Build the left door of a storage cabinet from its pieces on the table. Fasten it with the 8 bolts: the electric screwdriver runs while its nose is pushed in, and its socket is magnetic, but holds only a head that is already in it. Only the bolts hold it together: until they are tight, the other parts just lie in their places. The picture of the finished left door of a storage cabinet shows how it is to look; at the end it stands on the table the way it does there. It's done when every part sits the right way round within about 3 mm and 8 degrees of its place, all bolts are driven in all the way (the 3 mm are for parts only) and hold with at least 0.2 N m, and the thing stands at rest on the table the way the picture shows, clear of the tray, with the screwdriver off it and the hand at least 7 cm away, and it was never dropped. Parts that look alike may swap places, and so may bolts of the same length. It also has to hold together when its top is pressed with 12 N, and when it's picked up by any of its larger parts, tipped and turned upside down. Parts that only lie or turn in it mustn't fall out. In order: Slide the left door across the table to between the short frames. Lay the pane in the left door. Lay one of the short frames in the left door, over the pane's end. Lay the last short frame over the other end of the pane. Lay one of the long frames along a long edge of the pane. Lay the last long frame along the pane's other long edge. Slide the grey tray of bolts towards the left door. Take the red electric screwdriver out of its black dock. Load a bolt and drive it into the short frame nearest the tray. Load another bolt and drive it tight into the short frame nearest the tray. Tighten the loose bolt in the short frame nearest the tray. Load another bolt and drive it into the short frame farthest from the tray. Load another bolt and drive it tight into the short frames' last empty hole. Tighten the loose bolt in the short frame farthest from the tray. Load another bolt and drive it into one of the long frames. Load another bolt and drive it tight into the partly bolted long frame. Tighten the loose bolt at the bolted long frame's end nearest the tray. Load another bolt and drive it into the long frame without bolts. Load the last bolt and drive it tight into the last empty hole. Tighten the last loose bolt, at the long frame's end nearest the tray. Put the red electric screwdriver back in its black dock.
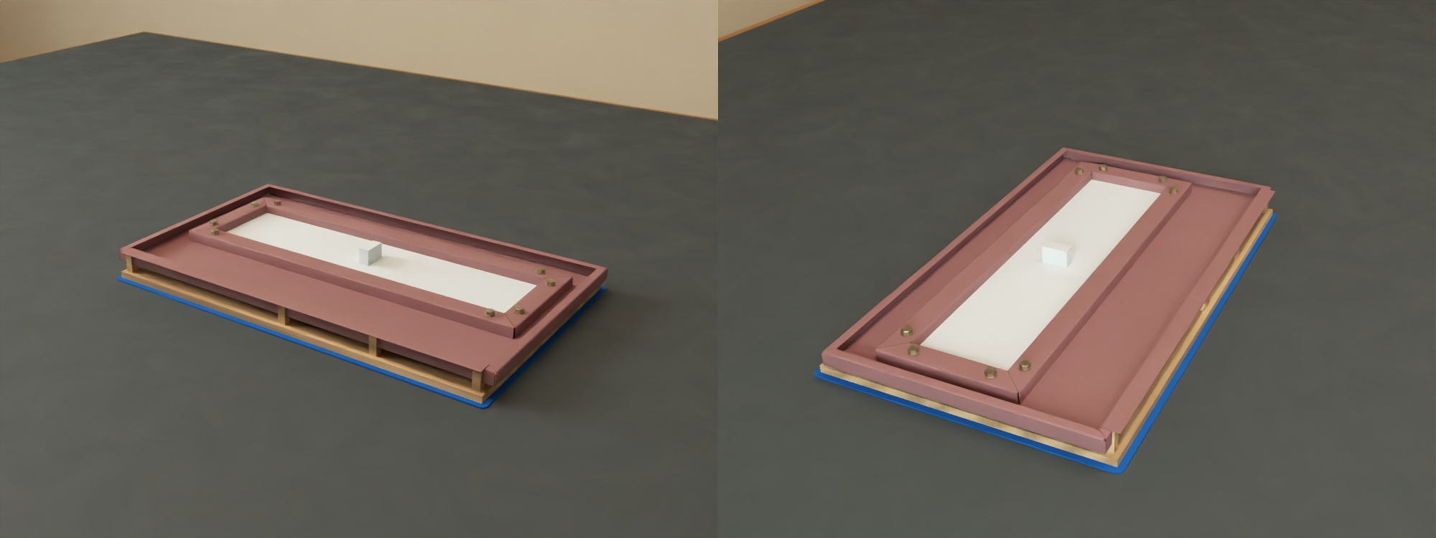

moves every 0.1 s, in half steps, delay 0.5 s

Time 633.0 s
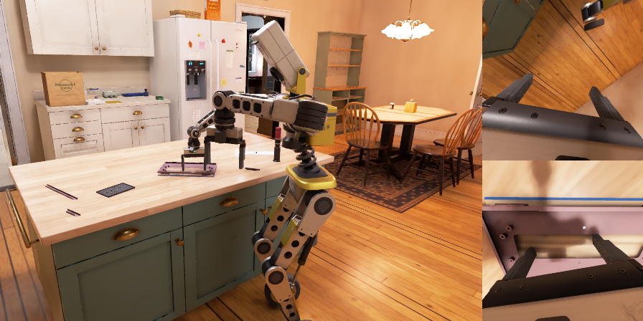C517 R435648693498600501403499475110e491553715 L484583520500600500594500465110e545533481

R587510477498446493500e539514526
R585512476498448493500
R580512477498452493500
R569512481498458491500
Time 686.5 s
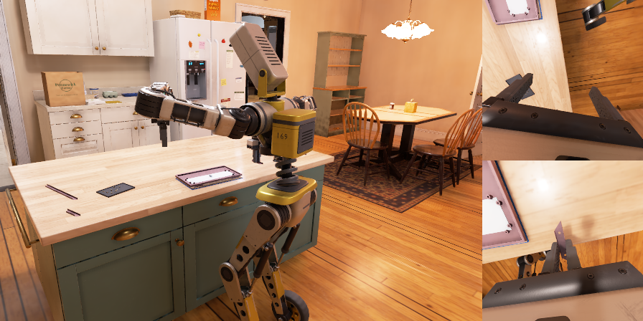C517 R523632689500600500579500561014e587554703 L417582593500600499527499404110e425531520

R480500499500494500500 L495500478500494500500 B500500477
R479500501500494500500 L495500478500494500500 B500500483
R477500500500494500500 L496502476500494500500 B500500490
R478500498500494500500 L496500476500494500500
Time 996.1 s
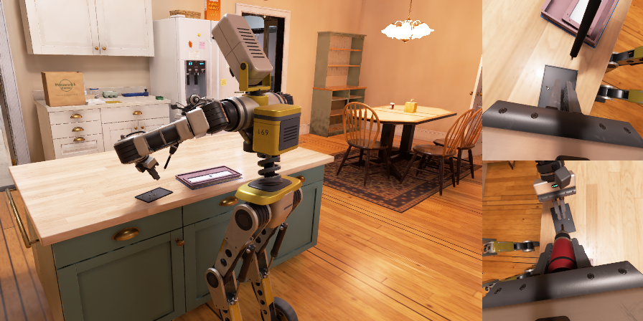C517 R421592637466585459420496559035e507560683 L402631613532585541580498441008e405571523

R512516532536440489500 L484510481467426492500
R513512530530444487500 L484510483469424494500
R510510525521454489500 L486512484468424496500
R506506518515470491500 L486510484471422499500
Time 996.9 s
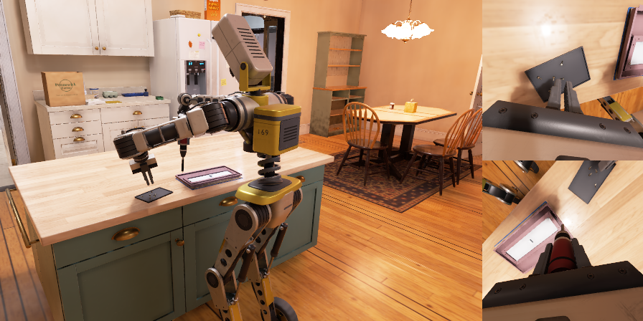C517 R428599651496600495403495476035e498550679 L395635607516597521588476541008e403568526

L489508487486444507500
L494506490490462506500
L497504495495478503500
hold
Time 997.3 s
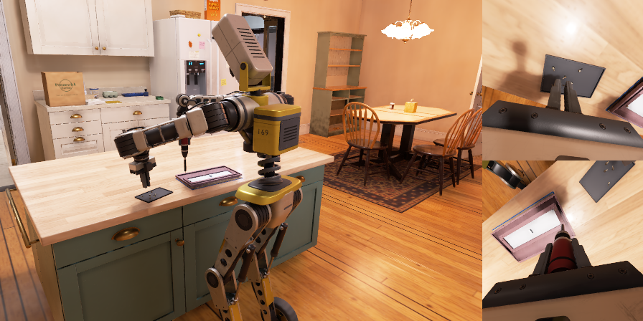C517 R428600653500600499407500464035e496549677 L392637603506599508550490586008e403568529

hold
hold
hold
hold
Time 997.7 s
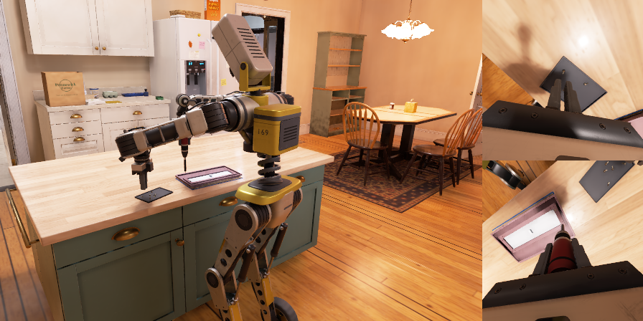C517 R428600653500600499407500464035e496549677 L390639601500600500513500599008e403569531

hold
hold
hold
hold
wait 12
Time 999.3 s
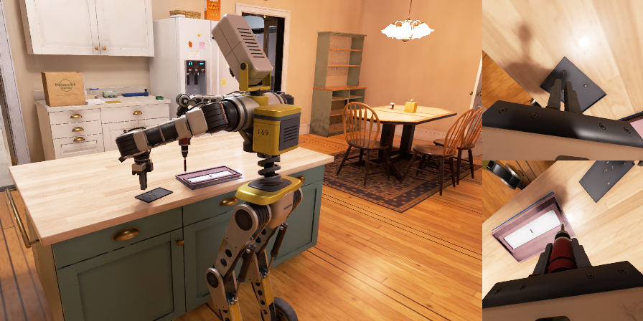C517 R428600653500600499407500465035e496549677 L390639601500600500513500599008e403569531

hold
R500500498 L500502500
R503510497 L500514500
R503522495 L500526498
R503532497 L500538500
R503530497 L500540500e504510507
R503520497 L500532500
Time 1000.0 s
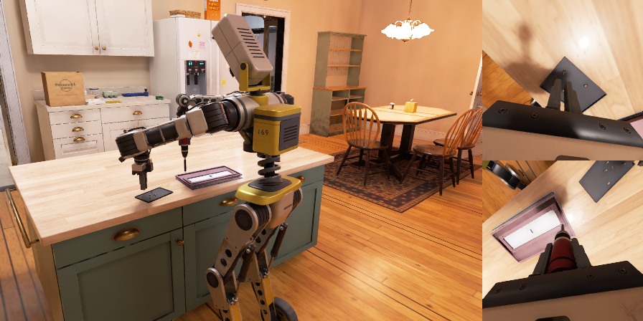C517 R428600653500600499406500465035e496549677 L390639601500600500513500599008e403569531

R502508499 L500518500501500502500
R500502500 L500510500
R500502500 L500506500500500500492
hold
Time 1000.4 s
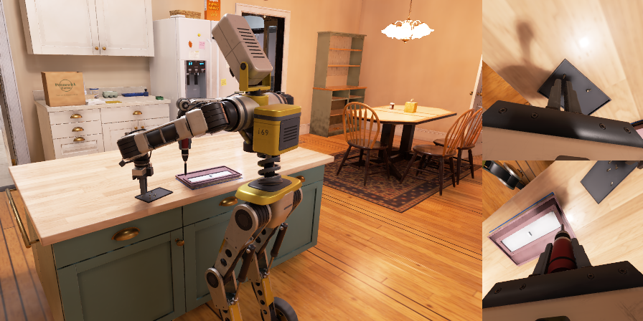C517 R429606652500600499407500465035e496551677 L390646601501600500513500599008e404571532

hold
R500500498
R502498499
R502498500
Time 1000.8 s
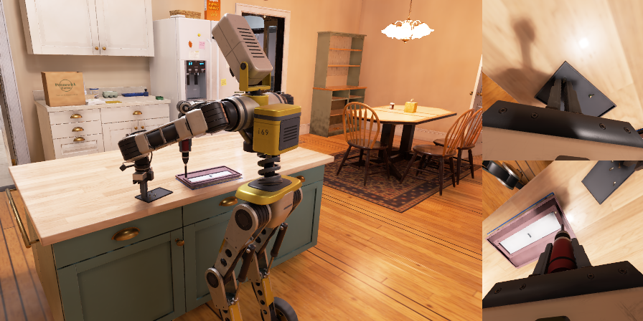C517 R429608652500600499406499465035e497553677 L390649601500600500513500599008e404572533

R501498504
R499500504
R498500501
hold
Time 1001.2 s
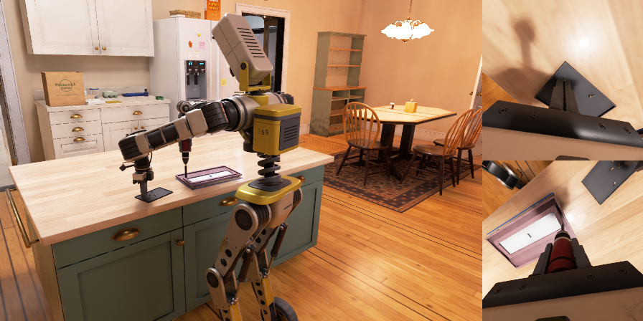C517 R429608651500600499407500465035e497553677 L390649601500600500513500599002e404572533

R499502498502500500500
hold
hold
hold
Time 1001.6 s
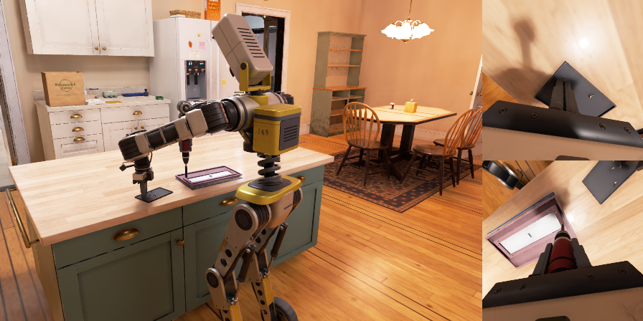C517 R429608652500600499406500465035e497553678 L390649601500600500513500599002e404572534

hold
hold
hold
hold
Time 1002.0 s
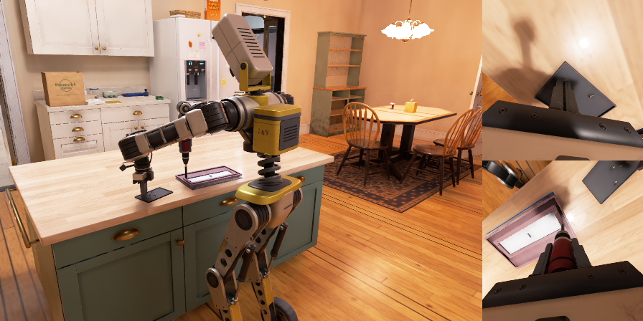C517 R429609651500600500406500465035e497553677 L390649601500600500513500599002e404572534

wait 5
L500502498
R500500500 L500496500
L502488500500502500500
R500500500 L503478503502510499500
L505472503507522496500
R500500498 L505476505512542493500
R503498497 L508482508519558490500
R502498499 L510490511523568489500
R501500502 L514494510527574492500
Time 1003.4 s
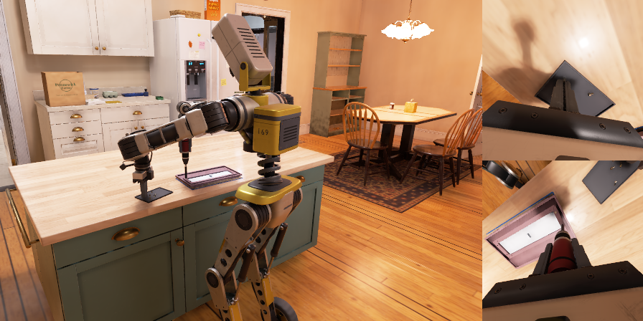C517 R429609652500600500406500465035e497553677 L390648601500600501515499599002e404572533

R497500503 L512494509532576496500
L512494511535574499500
R499500498 L512496511537574501500
L513494514538574506500
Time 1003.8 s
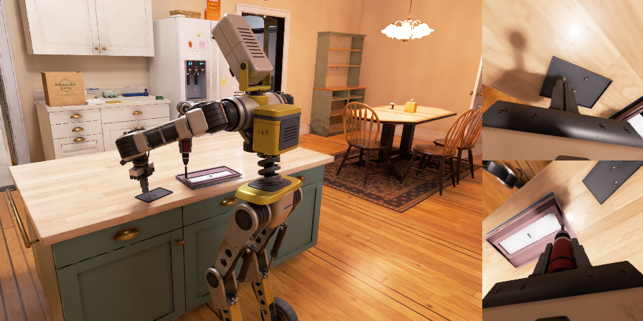C517 R429609651500600500407500464035e497553677 L391643603508599510548487587002e403570529

L514494512541572509500
R500502498 L512496509543568511500
L510496509546566514500
L512494511547566516500
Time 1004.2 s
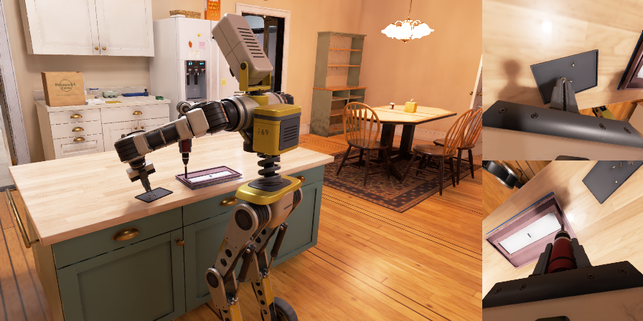C517 R429609652500600500406500465035e497553677 L394642605521594526585470542002e404571525

L510494509544558515500
L510494509540548514500
L507496506530534512500
L503498503518520509500
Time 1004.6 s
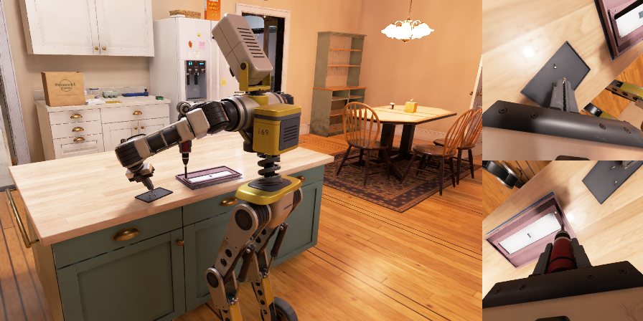C517 R429609651500600500406500465035e496553677 L397640607532586540595472483002e406573521

hold
L500500500502502500500
hold
hold
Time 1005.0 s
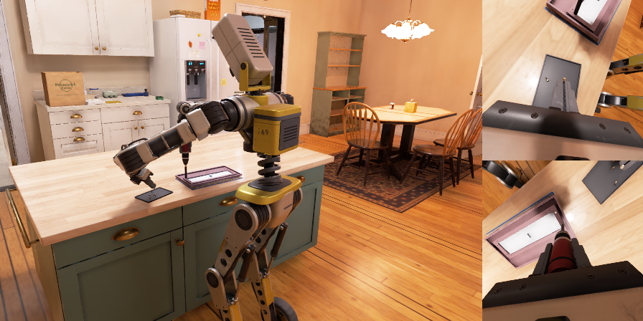C517 R429609651500600501406500465035e496553677 L399639609542575551581495441002e408577520

hold
hold
hold
hold
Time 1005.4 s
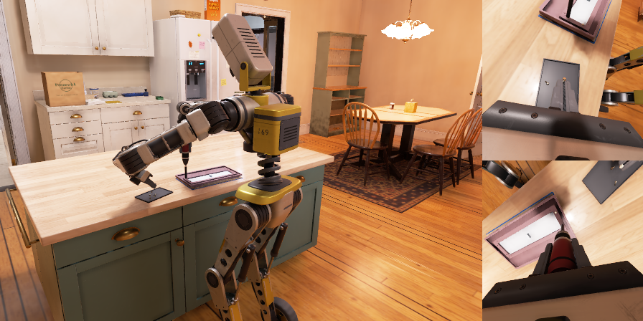C517 R429609651500600501406500465035e496553677 L400639609543573553577500436002e409579519

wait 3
R500502500
R500500502
hold
hold
R498500500
R499500498
hold
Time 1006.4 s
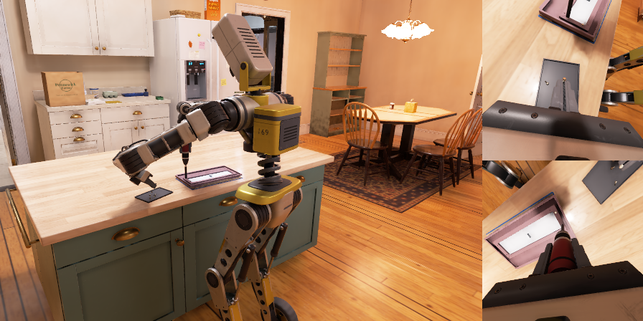C517 R429609651500600500406500465035e496553677 L400639609543573552577500436002e409579520

R502500499
R504500501
R503500503
R501500504
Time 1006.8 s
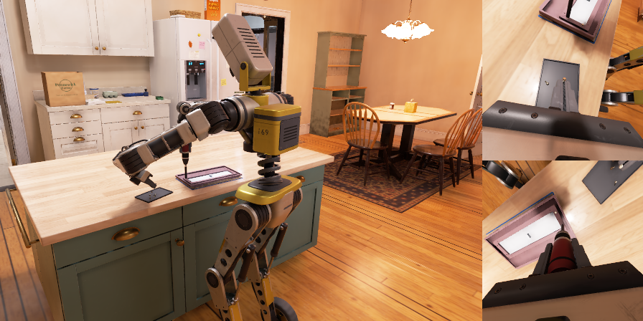C517 R429609651500600500406500465035e496553677 L400639609543573552577500436002e409579520

R497500503
R496500501
hold
hold
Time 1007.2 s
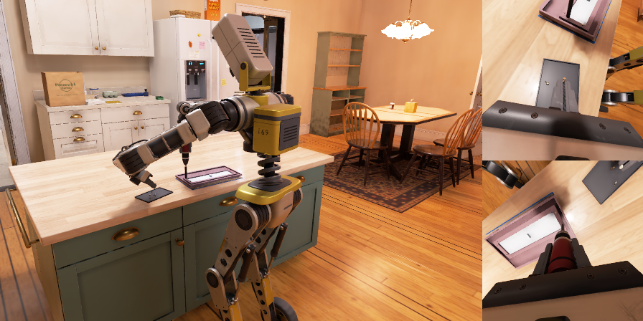C517 R429609651499600500407500464035e497553677 L400639609543573552577500436002e409579519

hold
hold
hold
hold
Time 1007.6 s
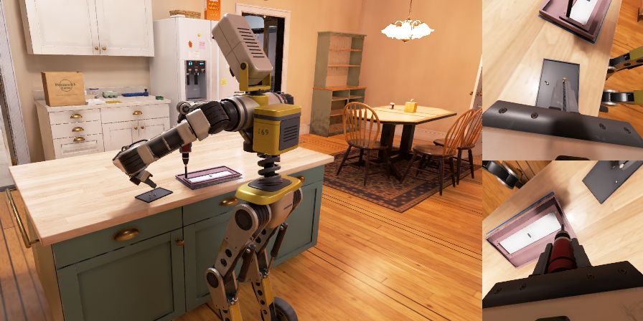C517 R429609652500600500406500465035e497553677 L400639609543573552577500436002e409579519

hold
hold
hold
hold
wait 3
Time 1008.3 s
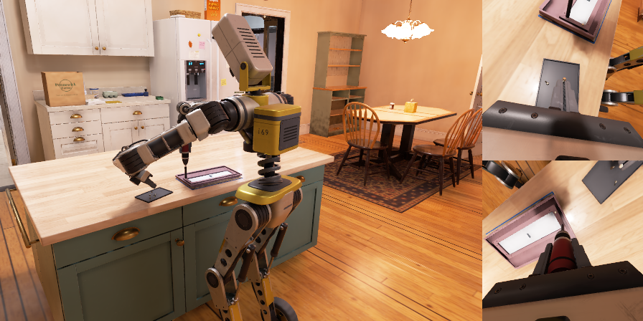C517 R429610652500600500406500465035e496553677 L400639609543573552577500436002e409579519

R500500500
R500504500
R500506500
R500508498
R500508498
R500508498
R500508500
R500508500
hold
R500508500
hold
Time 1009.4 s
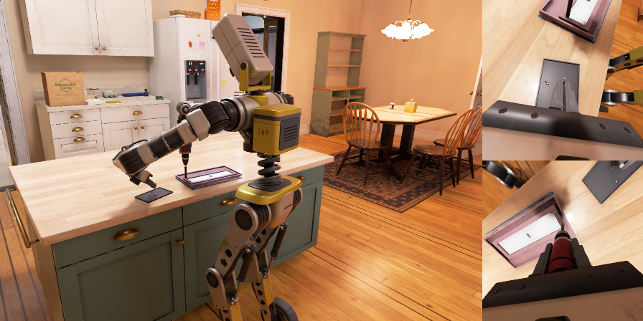C517 R429610652500600500406500465035e496554677 L400639609543573552577500436002e409579520

hold
R500508498
hold
hold
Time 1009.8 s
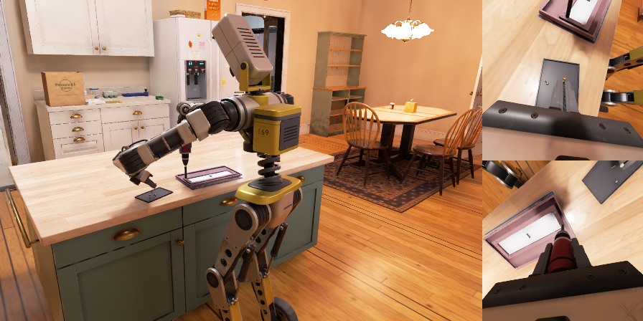C517 R429610652500600500406500465035e496554677 L400639609543573552577500436002e409579519

hold
R500508500
hold
R500510498
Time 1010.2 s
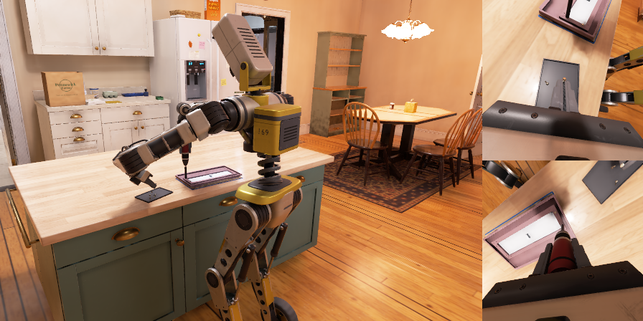C517 R429610652500600500406500465035e496554677 L400639609543573552577500436002e409579520

hold
hold
R500508500
hold
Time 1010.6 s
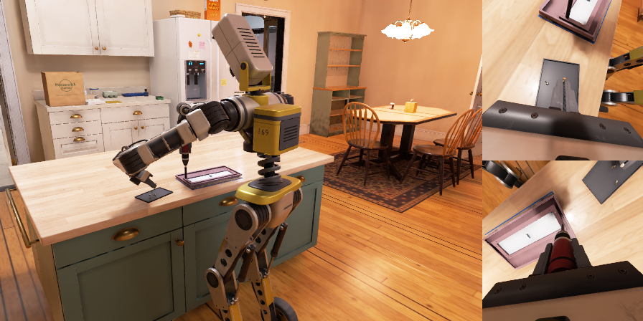C517 R429611652500600500406500465035e496554677 L400639609543573552577500436002e409579520

hold
hold
hold
hold
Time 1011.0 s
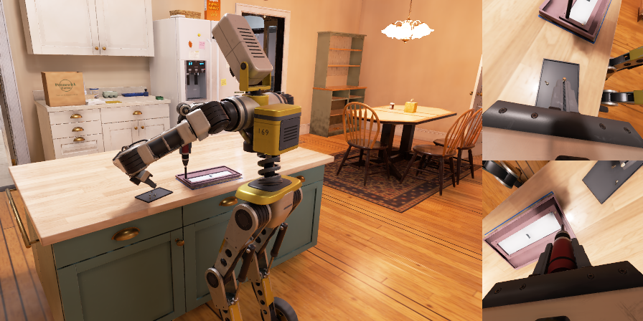C517 R429611651500600501406500465035e496554677 L400639609543573552577500436002e409579520

hold
hold
hold
hold
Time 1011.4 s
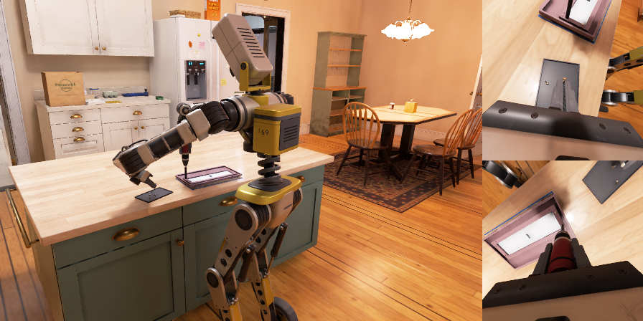C517 R429611651500600500406500465035e496554677 L400639609543573552577500436002e409579519

hold
hold
hold
hold
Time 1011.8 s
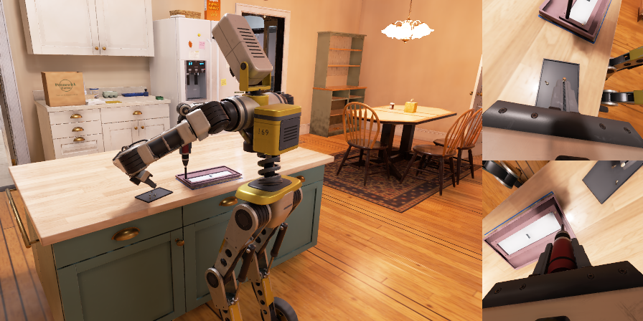C517 R429611652500600500406500465035e496554677 L400639609543573552577500436002e409579519

hold
hold
hold
hold
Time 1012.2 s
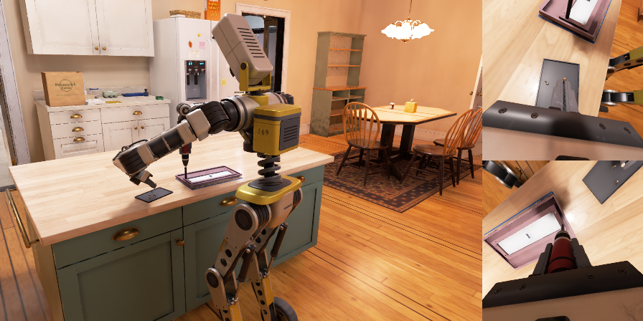C517 R429611652500600500407500464035e496554677 L400639609543573552577500436002e409579519

hold
R500504500
R500500500
R500492498
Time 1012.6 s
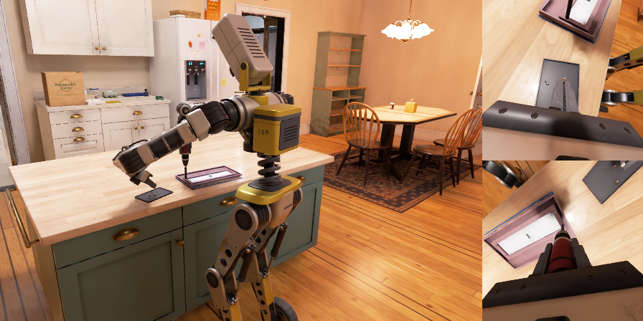C517 R429611652500600500407500465035e496554677 L400639609543573552577500436002e409579519

R504484493
R513478481 L500498500
R525476465
R531488458
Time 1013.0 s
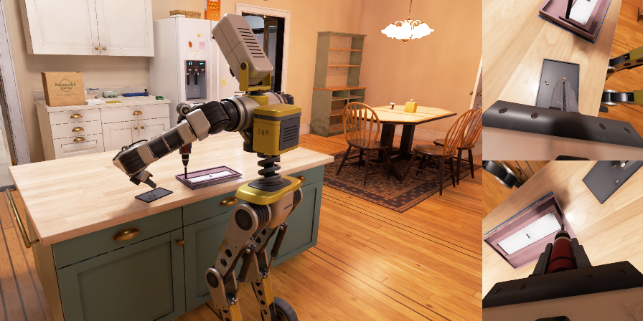C517 R429611652500600500407500465035e496554677 L400639609543573552577500436002e409579519

R529498460
R517504473
R507506487
R503506497
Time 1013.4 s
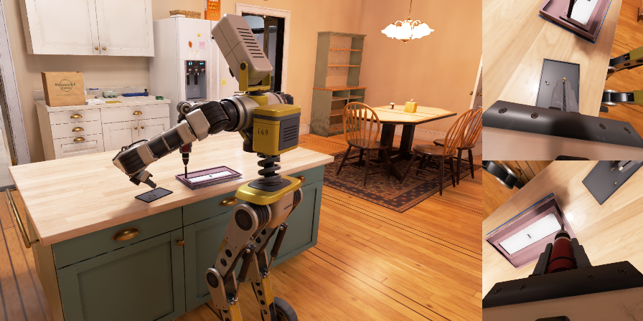C517 R431608649500600500407500464035e497553678 L400639609543573552577500436002e409578519

R500504498
R500502500
R500502502
R500500502
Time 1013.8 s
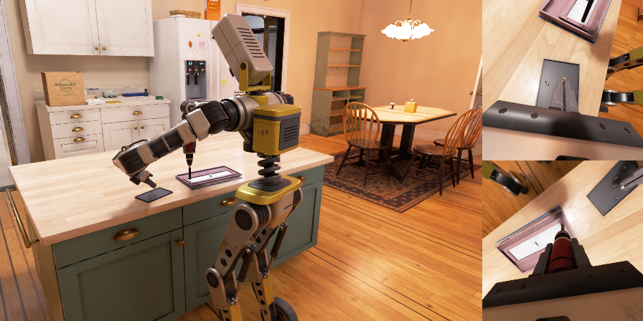C517 R436608642500600500406500465035e498553678 L400639609543573552577500436002e409578519

R499500498
R501500496
hold
hold
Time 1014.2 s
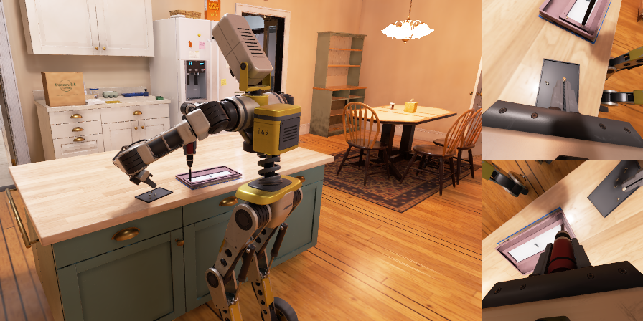C517 R436609641500600500406500465035e498554678 L400639609543573552577500436002e409578519

R501500502
R500500502
R498502501
R498504500
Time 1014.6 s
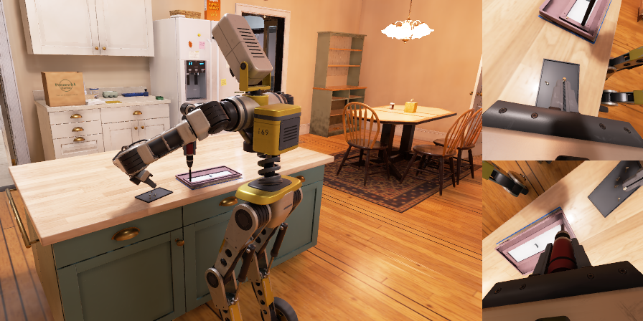C517 R436610641500600501406500465035e498554678 L400639609543573552577500436002e409578519

R500506500
R500508498
R500510498
R500510500
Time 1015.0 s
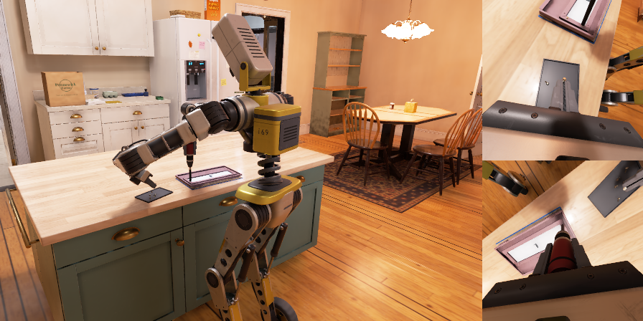C517 R436610642500600500407500465035e498554679 L400639609543573552577500436002e409578519

R500508500
hold
R500508500
hold
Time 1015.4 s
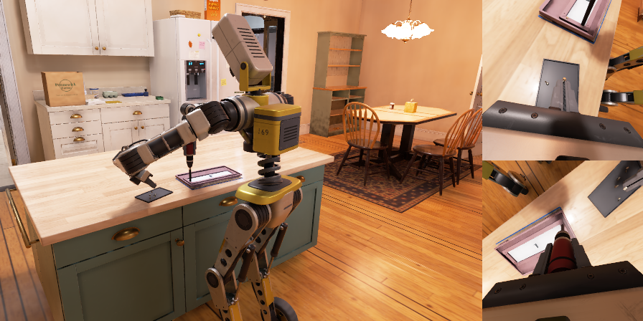C517 R436610642500600500406500465035e498554678 L400639609543573552577500436002e409578519

R502508499
R502508499
hold
hold
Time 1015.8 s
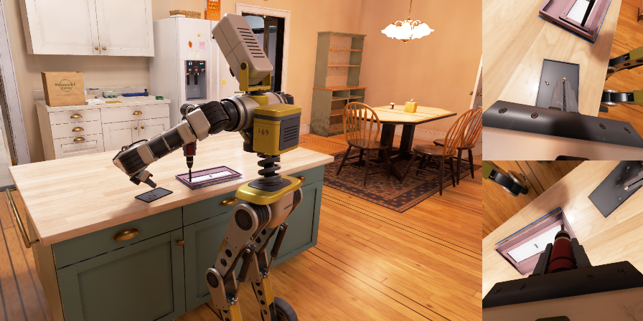C517 R436611641500600500407500465035e498555678 L400639609543573552577500436002e409578519

hold
hold
hold
hold
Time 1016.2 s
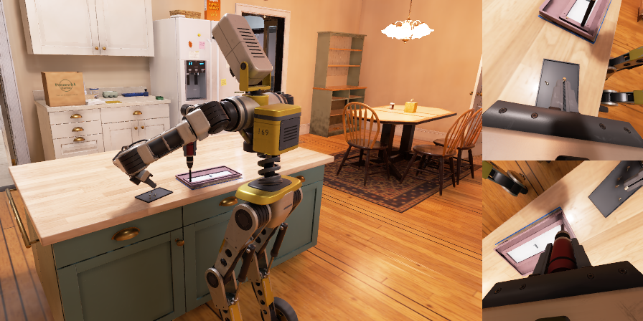C517 R436611641500600501406500465035e498555678 L400639609543573552577500436002e409578519

hold
hold
hold
hold
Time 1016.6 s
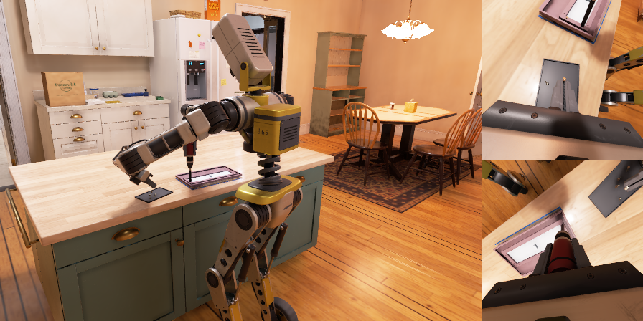C517 R436611641500600501406500465035e498555678 L400639609543573552577500436002e409578519

hold
hold
hold
hold
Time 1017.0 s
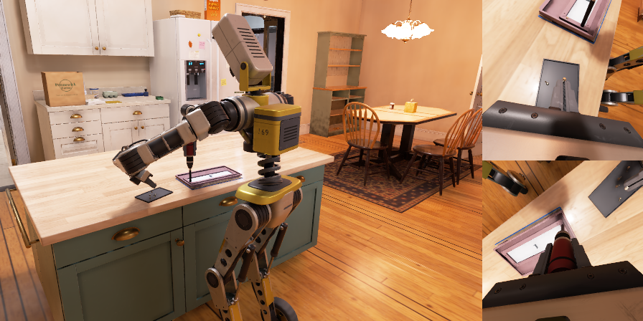C517 R436611641500600501407500464035e498555678 L400639609543573552577500436002e409578519

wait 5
R502504500
R502498499
R500488498
R500478498498498500500
R499460496496496501500
R491458494492490506500
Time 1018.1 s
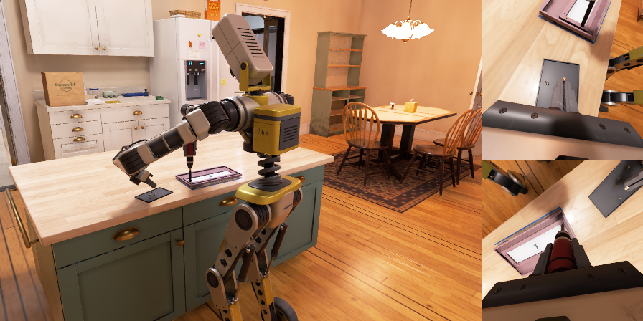C517 R436611641500600501407500465035e498555678 L400639609543573552577500436002e409578519

R480468491489478512500
R467478483482466520500
R458490477478456528500
R455496474477450533500
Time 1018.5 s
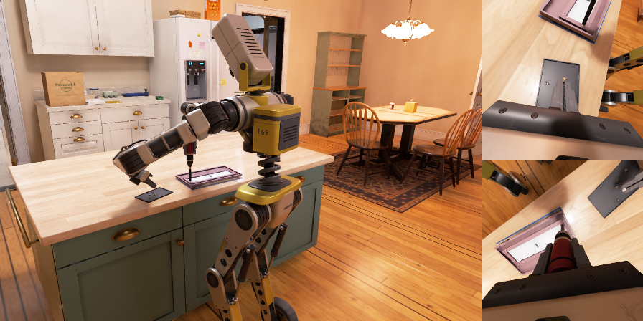C517 R436608641500600499407499463035e498554679 L400639609543573552577500436002e409579519

R454496472477448540500
R456496472481450543500
R460496477486458540500
R468496481490468532500
